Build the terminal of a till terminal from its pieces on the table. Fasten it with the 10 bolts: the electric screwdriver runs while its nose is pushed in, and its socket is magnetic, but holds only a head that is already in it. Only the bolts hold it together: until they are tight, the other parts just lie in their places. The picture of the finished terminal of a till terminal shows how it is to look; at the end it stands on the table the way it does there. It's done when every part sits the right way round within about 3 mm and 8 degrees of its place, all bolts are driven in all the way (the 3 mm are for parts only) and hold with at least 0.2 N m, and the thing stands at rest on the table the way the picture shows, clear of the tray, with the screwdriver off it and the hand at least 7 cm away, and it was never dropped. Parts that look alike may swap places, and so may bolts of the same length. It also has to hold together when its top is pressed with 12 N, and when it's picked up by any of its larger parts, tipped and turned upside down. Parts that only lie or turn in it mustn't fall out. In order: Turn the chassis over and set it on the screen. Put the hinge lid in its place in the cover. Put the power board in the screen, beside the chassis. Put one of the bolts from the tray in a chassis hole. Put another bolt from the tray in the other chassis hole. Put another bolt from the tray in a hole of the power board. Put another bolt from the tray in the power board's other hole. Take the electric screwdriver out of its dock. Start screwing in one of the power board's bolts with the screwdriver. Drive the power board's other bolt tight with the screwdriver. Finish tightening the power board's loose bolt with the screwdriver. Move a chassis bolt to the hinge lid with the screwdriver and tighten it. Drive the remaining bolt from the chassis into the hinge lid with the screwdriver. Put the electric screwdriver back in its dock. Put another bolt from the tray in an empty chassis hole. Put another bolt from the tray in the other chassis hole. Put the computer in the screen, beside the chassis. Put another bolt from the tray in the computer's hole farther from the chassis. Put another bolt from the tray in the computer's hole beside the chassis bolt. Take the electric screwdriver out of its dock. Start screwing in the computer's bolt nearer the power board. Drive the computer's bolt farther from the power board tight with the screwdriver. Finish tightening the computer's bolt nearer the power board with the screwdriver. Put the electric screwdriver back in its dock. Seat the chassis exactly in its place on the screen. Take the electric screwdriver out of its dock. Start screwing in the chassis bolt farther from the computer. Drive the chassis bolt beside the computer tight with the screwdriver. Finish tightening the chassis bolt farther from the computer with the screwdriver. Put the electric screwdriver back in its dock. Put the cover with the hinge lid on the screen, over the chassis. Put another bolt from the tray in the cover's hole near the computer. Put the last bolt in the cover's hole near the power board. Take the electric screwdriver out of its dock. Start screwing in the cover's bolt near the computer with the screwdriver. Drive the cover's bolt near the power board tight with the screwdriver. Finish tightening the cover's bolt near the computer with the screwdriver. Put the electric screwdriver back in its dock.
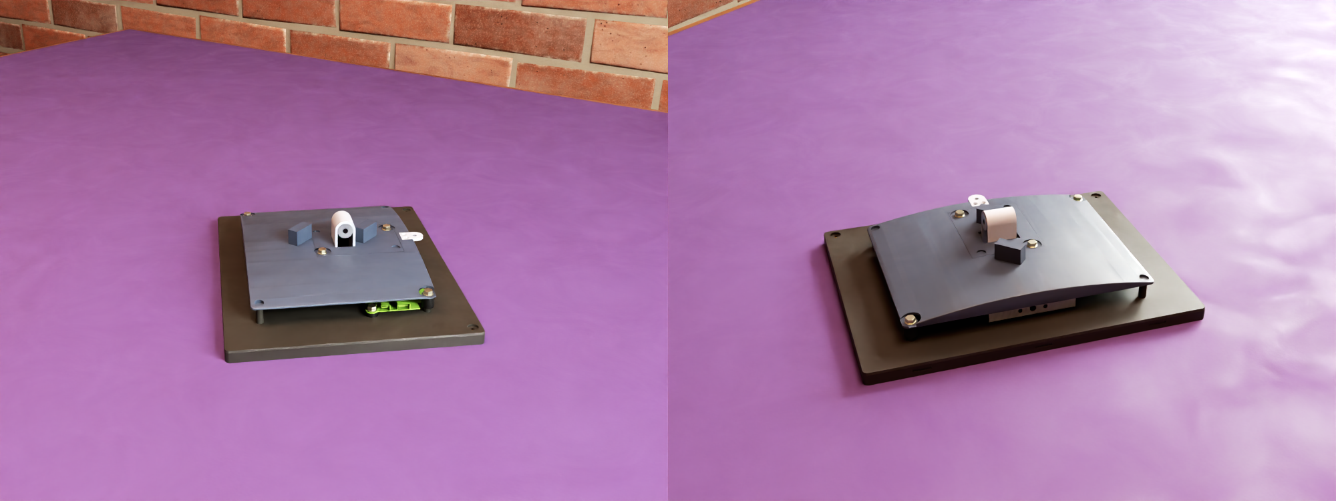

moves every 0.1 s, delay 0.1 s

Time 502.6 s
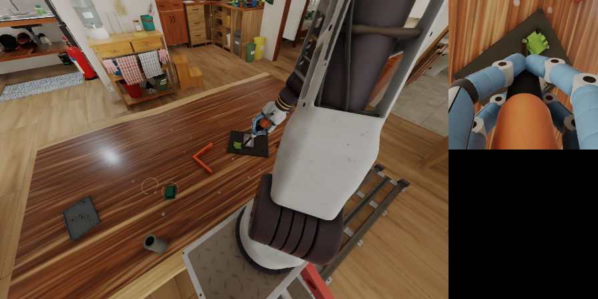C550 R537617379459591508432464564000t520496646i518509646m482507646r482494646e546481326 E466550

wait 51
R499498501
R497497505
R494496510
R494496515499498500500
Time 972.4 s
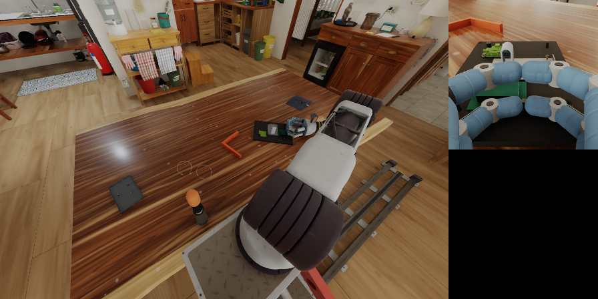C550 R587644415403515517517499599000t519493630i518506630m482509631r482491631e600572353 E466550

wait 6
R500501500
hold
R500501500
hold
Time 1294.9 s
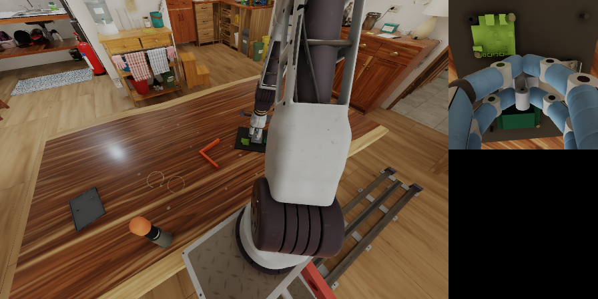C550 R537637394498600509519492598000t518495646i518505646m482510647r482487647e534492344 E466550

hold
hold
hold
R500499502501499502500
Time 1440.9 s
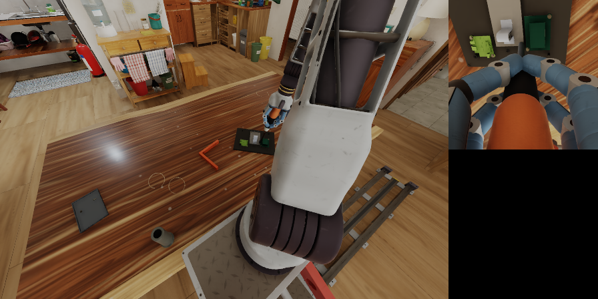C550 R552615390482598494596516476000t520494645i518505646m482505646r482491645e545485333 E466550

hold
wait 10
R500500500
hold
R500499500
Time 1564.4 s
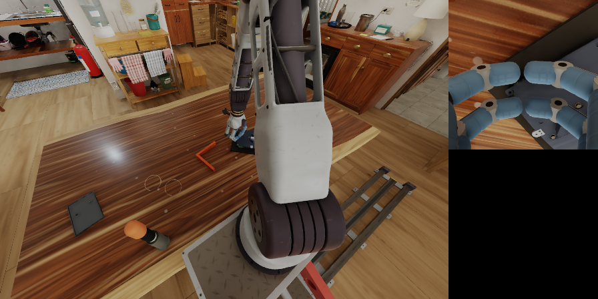C550 R508642391500600499564501577006t518489630i518511630m482511630r482489630e515496348 E466550

R453500474500483501500
R454500473500483502500
R452500472500484502500
R450500472500484502500
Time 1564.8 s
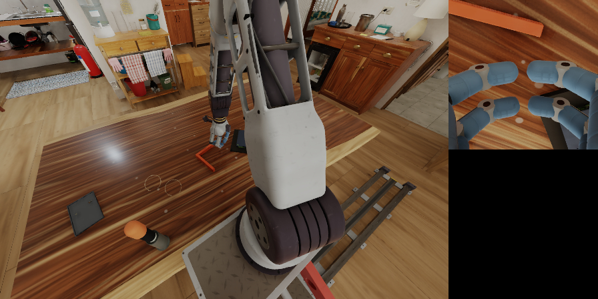C550 R488642380498600499543501590007t518489631i518511630m482512631r482488630e503494343 E466550

R449500473500484502500
R450499473500484502500
R451497473500484501500
R451498473500483501500
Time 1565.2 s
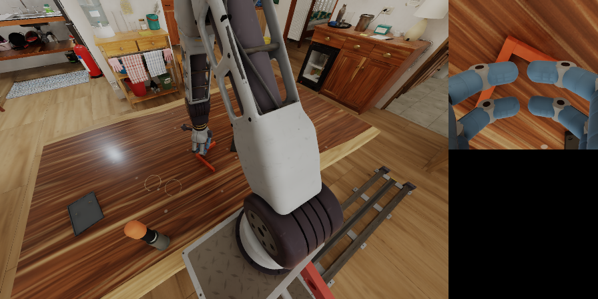C550 R469642370497600499524502597007t518489631i518511630m482512631r482488630e493494337 E466550

R452499471500483502500
R452500470499484502500
R451499470499484502500
R450499471500484502500
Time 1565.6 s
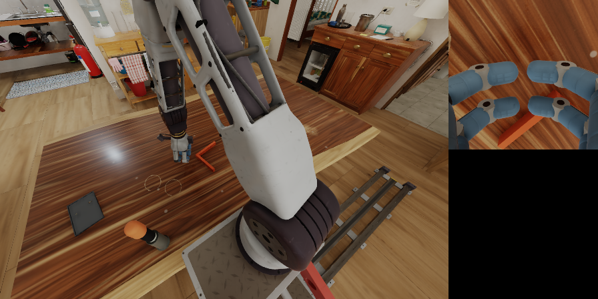C550 R446641356496600498497502600007t518489631i518511630m482512631r482488630e478494327 E466550

R451500472500483502500
R452502474499483502500
R454502475499483502500
R454501474499484502500
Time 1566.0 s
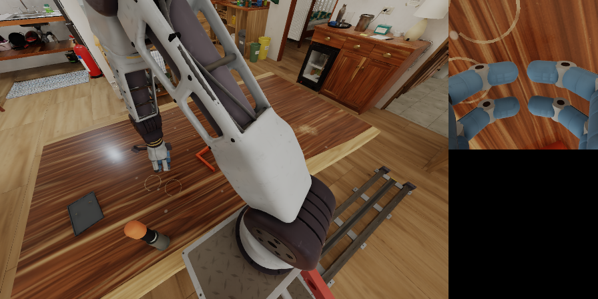C550 R426642345494600496473502596007t518489631i518511630m482512631r482488630e467497320 E466550

R453501474500484502500
R453501473500483501500
R453500473499483502500
R452499473499484502500
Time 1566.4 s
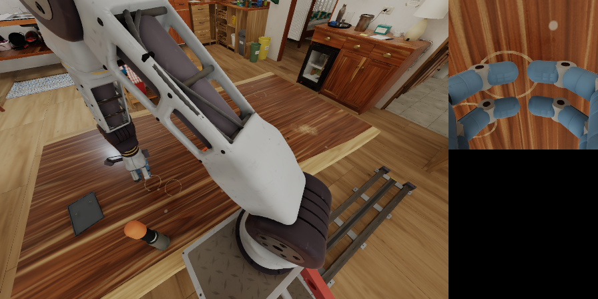C550 R409642335494600495453501588007t518489631i518511630m482512631r482488630e460500314 E466550

R452500472499484502500
R452499472499483502500
R453498474499483502500
R453499475499485502500
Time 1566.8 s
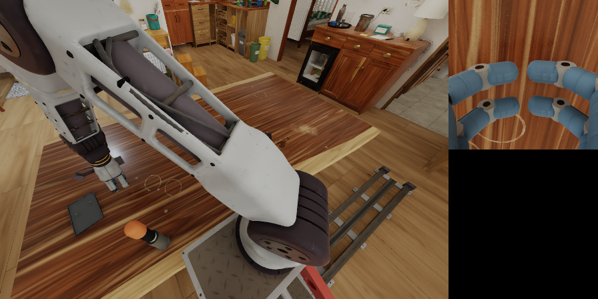C550 R386642322493599492431501572007t518489631i518511630m482512631r482488630e448508305 E466550

R453501474499487502500
R452503475500490501500
R451505476500493501500
R456510479500495501500
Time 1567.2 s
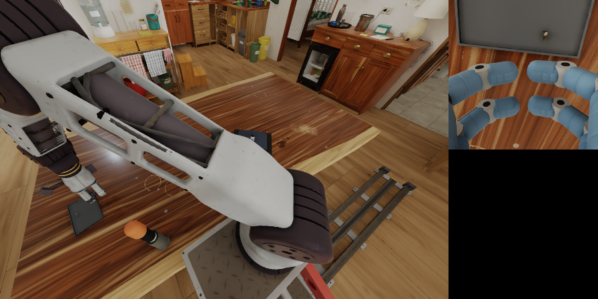C550 R369642313494599491421501562007t518489631i518511630m482512631r482488630e441515301 E466550

R468516483
R481518488
R492515494
R498510498
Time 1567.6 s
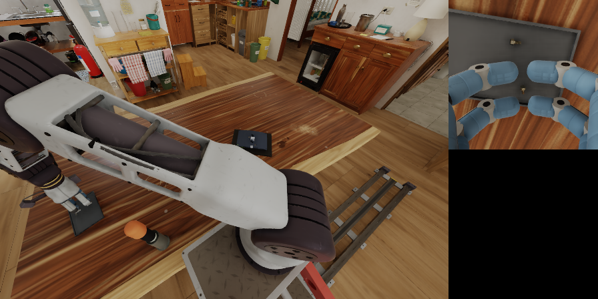C550 R357648307494599491419500559007t518489631i518511630m482512631r482488630e434527296 E466550

hold
hold
hold
R500500500
hold
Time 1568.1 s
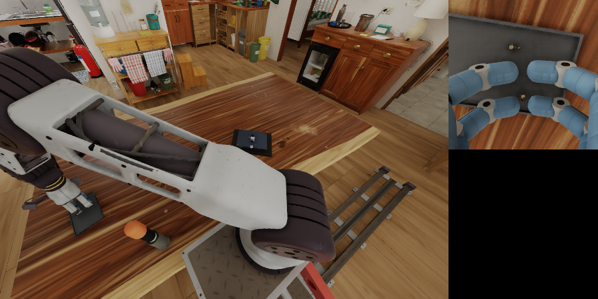C550 R356650307493599490419500559007t518489631i518511630m482512631r482488630e433529296 E466550

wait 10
R500500500499501500500
R500500499498502501500
hold
R500499500
hold
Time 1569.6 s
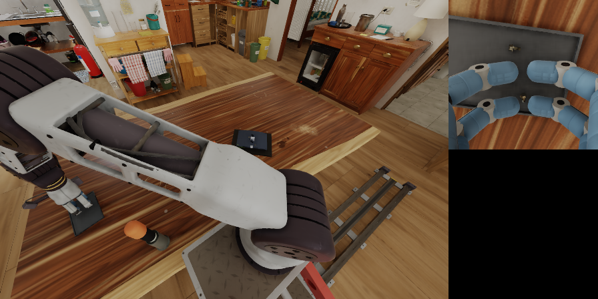C550 R357650306492599489421500561007t518489631i518511630m482512631r482488630e433528297 E466550

hold
hold
R501501500
R501503500
R500505501
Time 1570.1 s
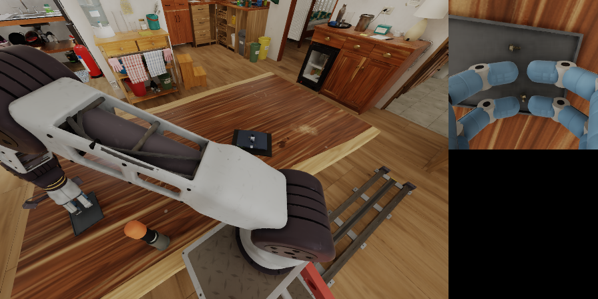C550 R357651307492599489420500561007t518489631i518511630m482512631r482488630e433528297 E466550

R500506501
R500505500
hold
hold
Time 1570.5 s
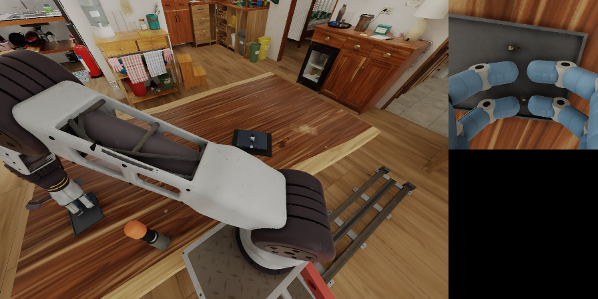C550 R357653307492599489420500561007t518489631i518511630m482512631r482488630e432530297 E466550

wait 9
R500501499
hold
R501500499
hold
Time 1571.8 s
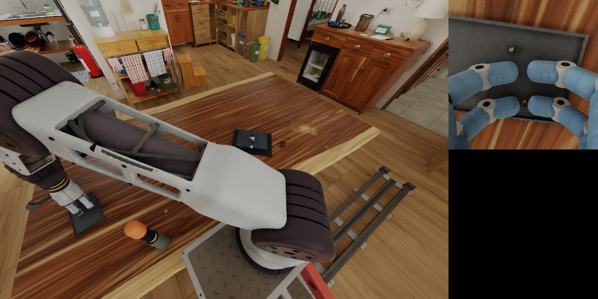C550 R357653306492599489421500561007t518489631i518511630m482512631r482488630e432530297 E466550

hold
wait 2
R499500500
R499501500
R500502500
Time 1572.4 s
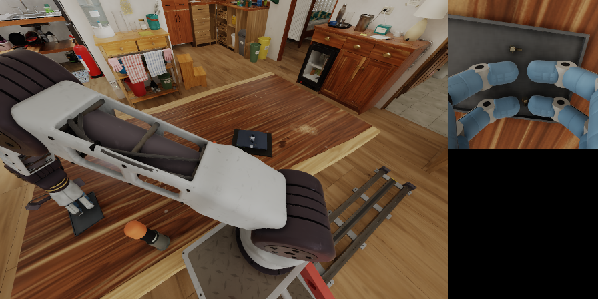C550 R357652306492599489421500561007t518489631i518511630m482512631r482488630e432530297 E466550

hold
hold
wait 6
R500501500
R500502500
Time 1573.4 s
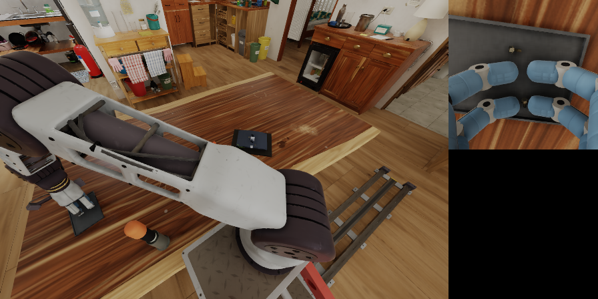C550 R357653306492599489420500561007t518489631i518511630m482512631r482488630e432530297 E466550

hold
hold
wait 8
R500500500500500499500
R500500500499499498500
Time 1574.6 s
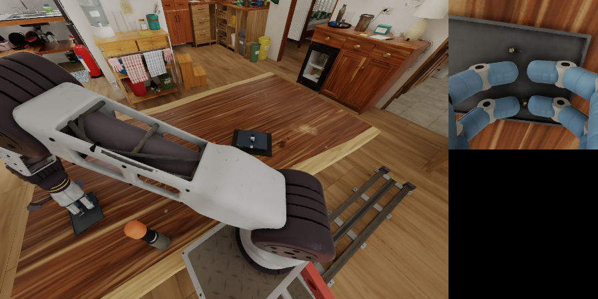C550 R357653306492599489421500561007t518489631i518511630m482512631r482488630e432530297 E466550

R500500500499498498500
hold
R500500500
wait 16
R500500500501499499500
